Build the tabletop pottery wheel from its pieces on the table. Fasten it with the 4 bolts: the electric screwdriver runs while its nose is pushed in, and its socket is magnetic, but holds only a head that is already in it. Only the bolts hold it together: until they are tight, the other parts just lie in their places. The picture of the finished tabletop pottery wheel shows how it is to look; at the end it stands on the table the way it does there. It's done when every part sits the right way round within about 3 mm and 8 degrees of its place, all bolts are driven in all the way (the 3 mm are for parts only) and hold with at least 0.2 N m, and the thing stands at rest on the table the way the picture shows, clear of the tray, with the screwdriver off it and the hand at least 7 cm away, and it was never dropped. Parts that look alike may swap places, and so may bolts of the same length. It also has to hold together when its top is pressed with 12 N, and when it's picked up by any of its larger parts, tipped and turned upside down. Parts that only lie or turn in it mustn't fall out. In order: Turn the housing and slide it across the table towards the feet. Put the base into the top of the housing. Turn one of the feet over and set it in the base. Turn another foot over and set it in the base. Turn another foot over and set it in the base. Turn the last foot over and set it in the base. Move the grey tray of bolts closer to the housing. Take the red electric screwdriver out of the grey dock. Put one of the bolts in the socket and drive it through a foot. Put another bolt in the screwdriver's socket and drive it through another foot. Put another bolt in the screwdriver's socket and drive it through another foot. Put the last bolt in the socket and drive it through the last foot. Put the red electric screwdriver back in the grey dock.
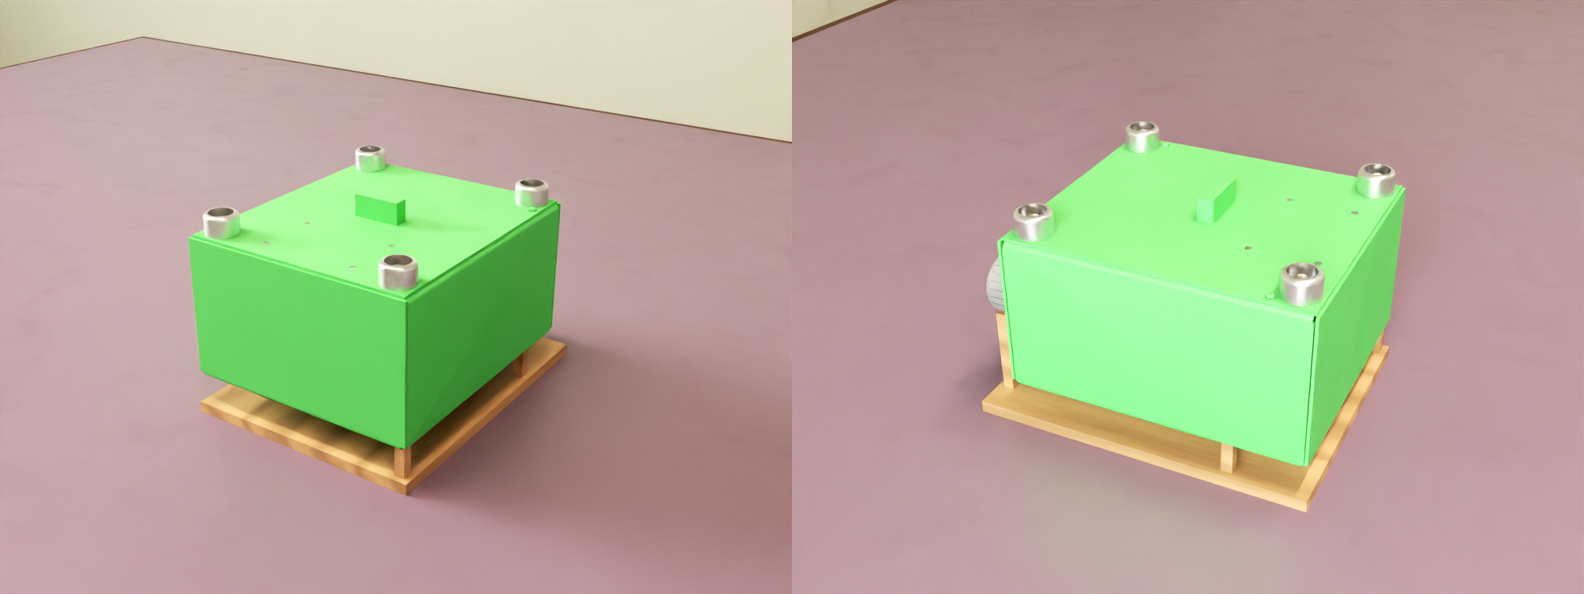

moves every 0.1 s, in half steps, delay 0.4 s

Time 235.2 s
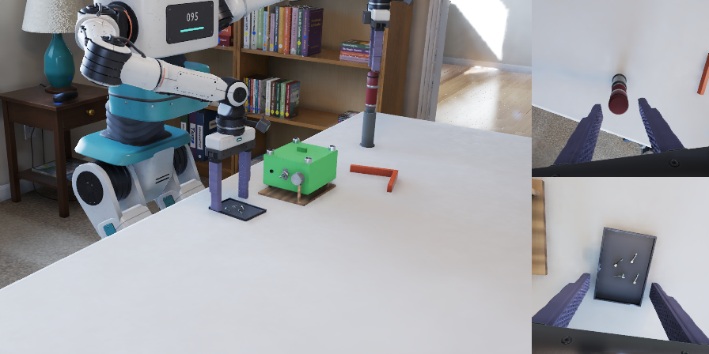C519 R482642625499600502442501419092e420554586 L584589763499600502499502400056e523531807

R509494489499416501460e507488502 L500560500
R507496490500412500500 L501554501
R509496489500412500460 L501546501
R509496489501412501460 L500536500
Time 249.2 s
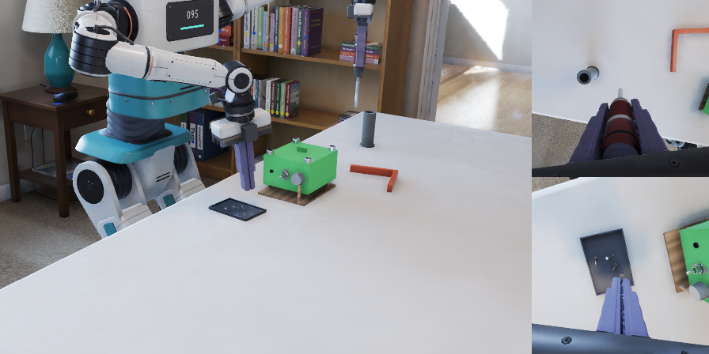C519 R491629620518597516589477539002e409550583 L568580738499600503478503403034e527523798

R520454547558540486500 L443492419499520501500
R519458549560538490500 L444492418499520501500e507478438
R519464549564534492500 L444488415500518500500
R519472551565528493500 L444486415499518499500
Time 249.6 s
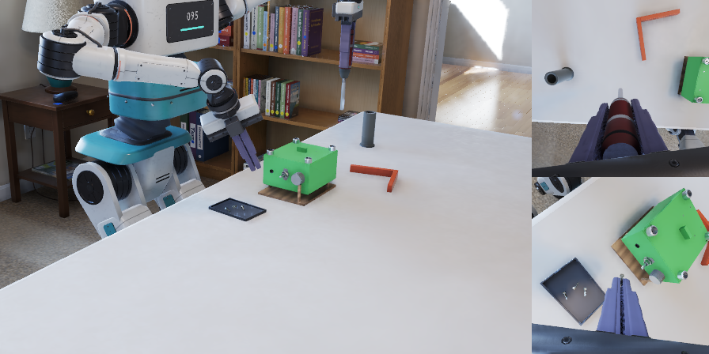C519 R495619631543582539590457491002e395552583 L555578719500600503463503407034e530518787

R517480553567526495500 L447488418497520500500
R518486554565520496500 L447488421499520501500e493482426
R520494550558516497500 L447490421500518500500
R522500543545512498500 L444490418500518500500
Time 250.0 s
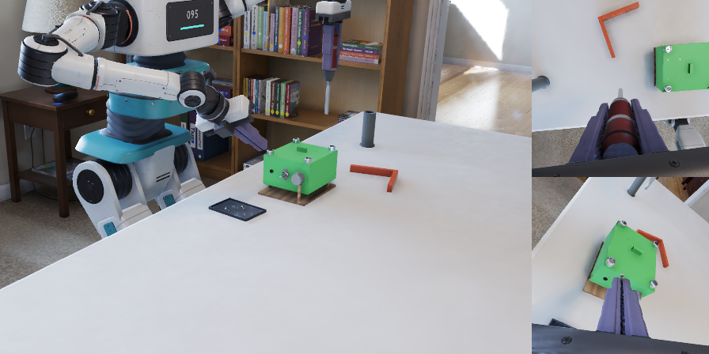C519 R499610642561555557578466448002e388558584 L542577700500600504450503413034e531514771

R523506536533508499500 L443490417499520501500
R525508532520504500500 L448490420497518500500e476488423
R525506526 L455488430499516499500
R519504520501500499500 L464490448499512499500
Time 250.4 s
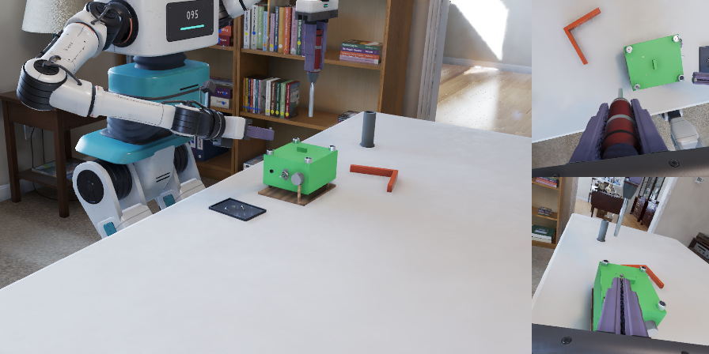C519 R503608652570528565570491429002e388569587 L532575684501600504439503421034e530511758

R512502513 L477494467499508501500
R506502506 L489496483499504501500
L494498494
R500500500
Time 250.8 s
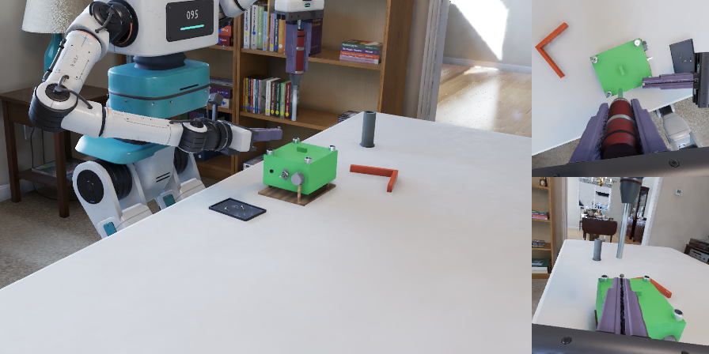C519 R509609659573516566567503426002e393581591 L519573664501600504428503431034e524509738

hold
hold
hold
hold
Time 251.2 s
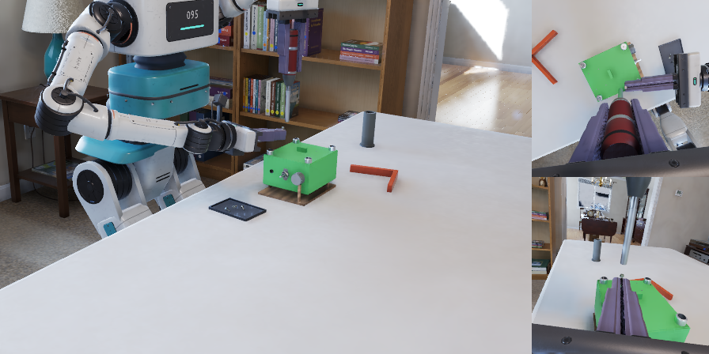C519 R510610660573516566567503426002e394581591 L517573661501600503426502433034e523509736

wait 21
L499498499
L496500496
L493502496
L492502494
L492502491
L492502491
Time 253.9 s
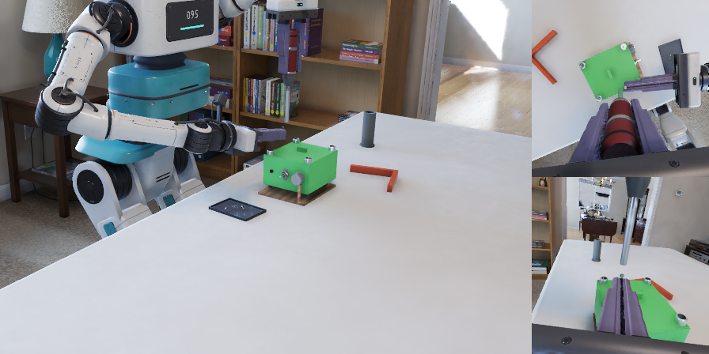C519 R510609660573516566567503426002e394581591 L516573661501600503426502433034e523509736

L494502494
R500498500 L497502497
L499502499
L500504500
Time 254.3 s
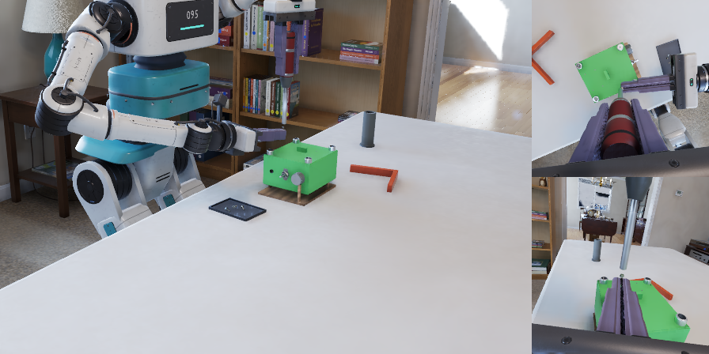C519 R510610660573516566567503426002e394581591 L514574659501600503426502433034e523510733

hold
L500502500
hold
L500500500
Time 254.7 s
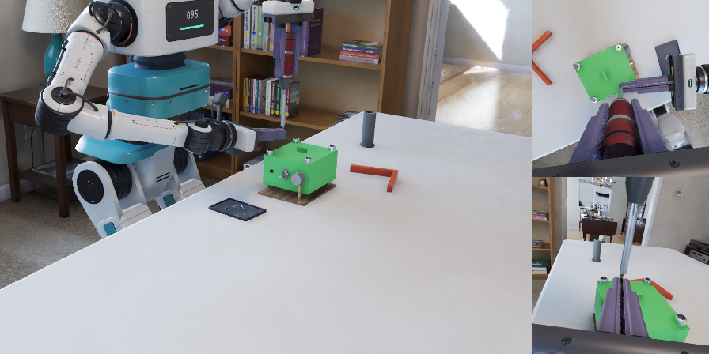C519 R510609660573516566567503426002e394581591 L514575658501600503426502433034e523510733

L500502500
hold
L500502503
L499504501
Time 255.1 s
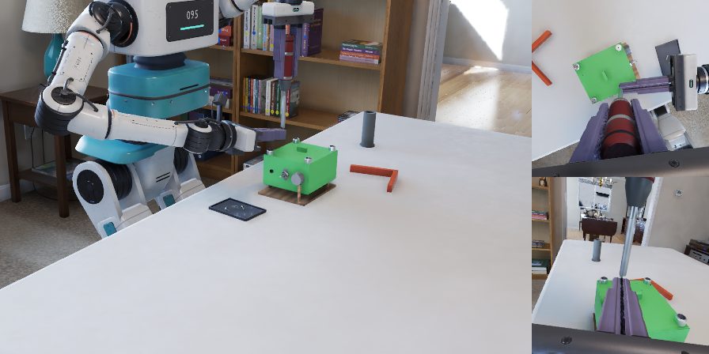C519 R510609660573516566567503426002e394581591 L514575658501600503426502433034e523511733

L500504500
L500504500
L501506501
hold
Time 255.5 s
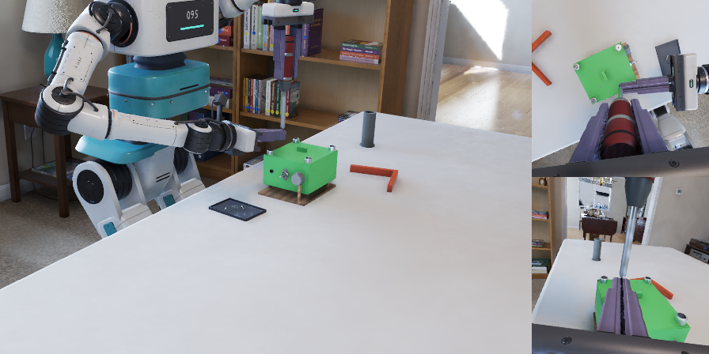C519 R510610660573517566567503426002e394581591 L514576659501600503426502433034e523511733

hold
L500506500
L500508500
L500508500
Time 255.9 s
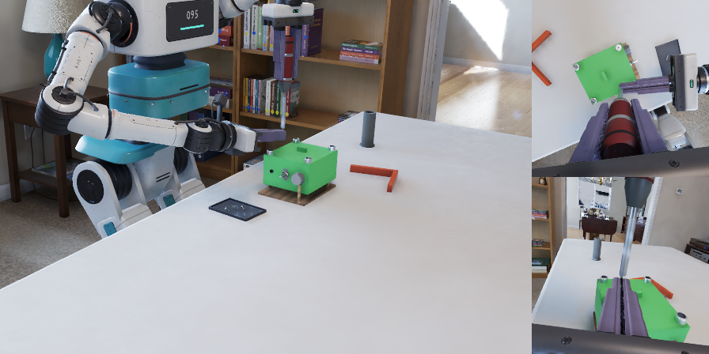C519 R510610660573517566567503426002e394581591 L514576659501600503426502433034e523511733

L501508501
L501508501
L500508500
L500508500
L497508500
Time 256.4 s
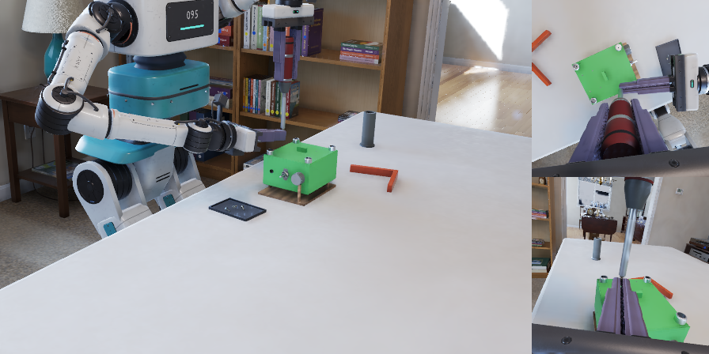C519 R510610660573517566567503426002e394581591 L514577659501600503426503433034e523511733

L499508501
hold
L500506500500502500500
hold
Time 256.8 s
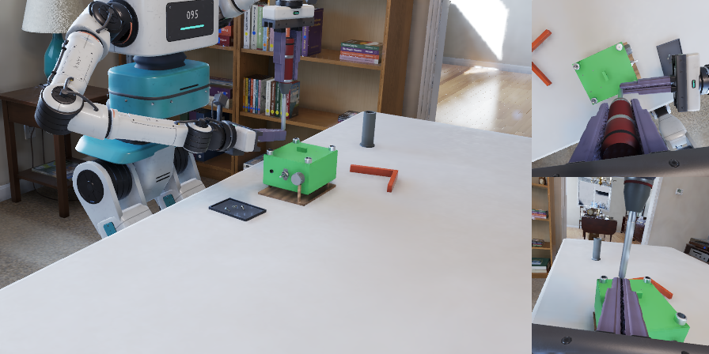C519 R510610660573517566567503426002e394581591 L514577659501600503426503433034e523511733

L500502500
L496500498
L497498500
L496498498
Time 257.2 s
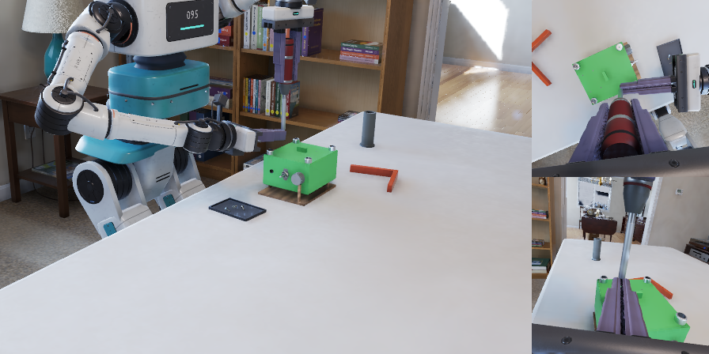C519 R510610660573517566567503426000e394581591 L514578659501600503426503433034e523511733

R500500500500500500500 L500498500500500500500
hold
hold
hold
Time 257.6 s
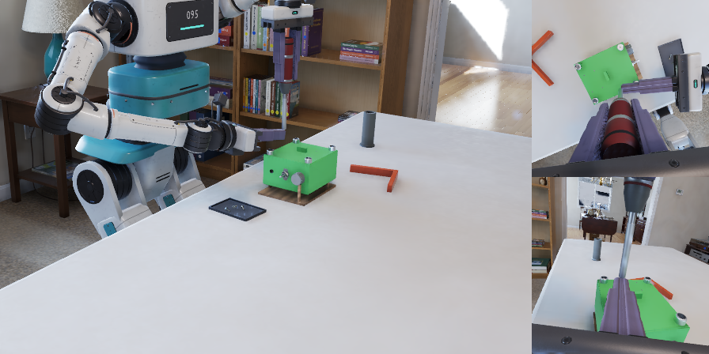C519 R510610660573517566567503426000e394581591 L514577659502600504426504433034e523511733

hold
hold
hold
hold
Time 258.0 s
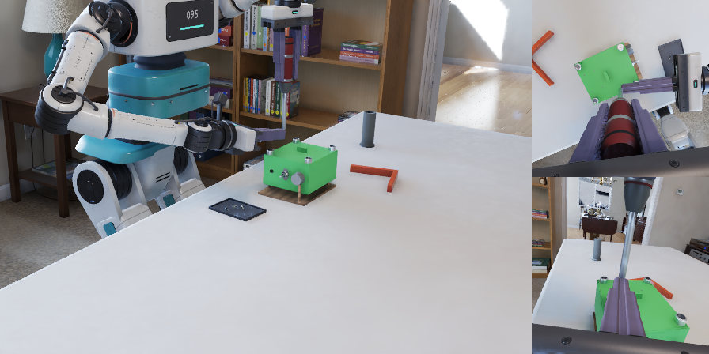C519 R510609660573517566567503426000e394581590 L514577659502600504426504433034e523511733

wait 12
R500500500500500500514
hold
hold
hold
hold
hold
R496498498 L503500506
R492498494 L508504514
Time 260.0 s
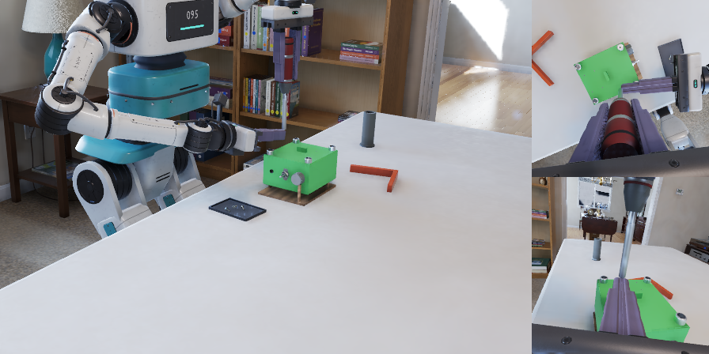C519 R510610660573517566567503426014e394581591 L514577659502600504426504433034e523511733

R485496487 L518510530
R476492478 L527514549500500503500
R470490468493498501500 L530518560
R467492462482498504500 L532522563
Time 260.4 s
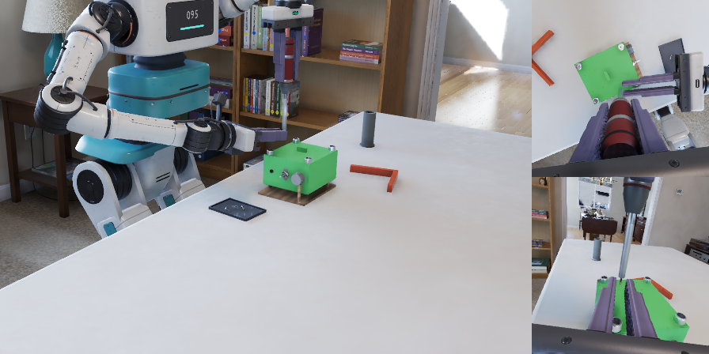C519 R510609660573517566567503426014e394581590 L515578660502600504426504433034e523511733

R471496461470494506500 L527518554
R480502458459490509500 L516510537500500503500
R483508453449486510495 L508504520e502498523
R483516450445484511500 L504500507500500500500
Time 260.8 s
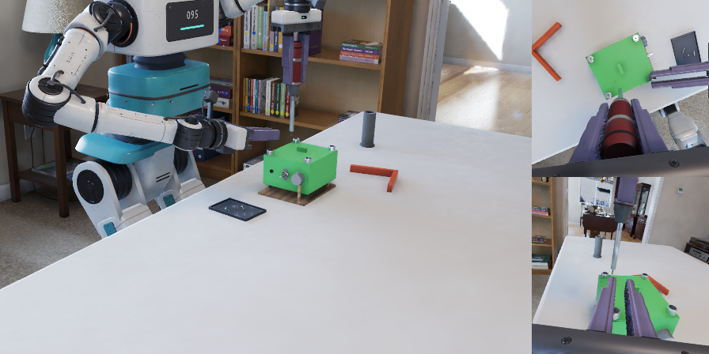C519 R504608654572520566567500426014e388576589 L521582671501600503426503433034e528513743

R483526450442480514500
R484532452442478517504
R486538456443476518500
R484542460447472520500e552474494
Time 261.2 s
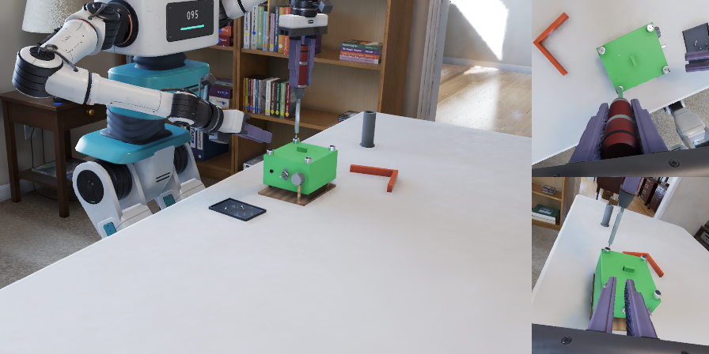C519 R499609643563550559575478437014e387558584 L524584678500600503426502433034e531515753

R481544460449468521500
R483544459450468523500
R481544460453466526500
R481544463455464529500
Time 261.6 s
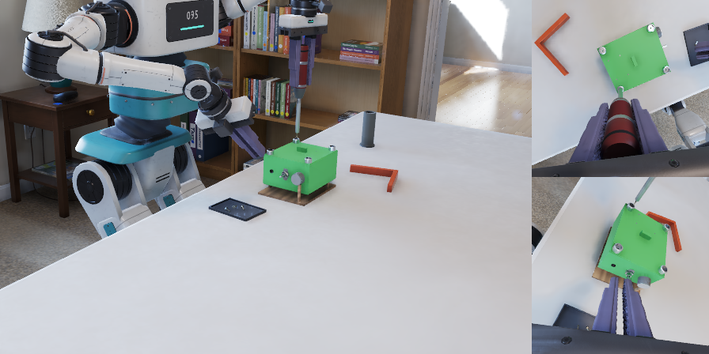C519 R495616635548576544587468461008e392553583 L524584678501600503426502433034e531515753

R481540466461466529500
R482534467467468526500e569486514
R485526473474474522500 Le500504500
R491518481483484514500e538494511
